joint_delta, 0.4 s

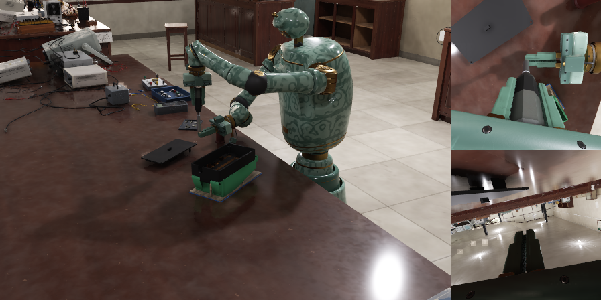R joints 55 4 -75 95 -7 -81 -84, 581 98 112, 95 25 -20, -26 97 0, 4. L joints 106 16 -72 70 141 -141 15, 592 101 257, 0 0 -100, -100 6 0, 29. Torso joints 229. Base. Camera 990 2049 843, -24 -90 -37, -97 26 -1

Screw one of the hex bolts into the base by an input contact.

R500500500501497500501496 L505502495504505503510490
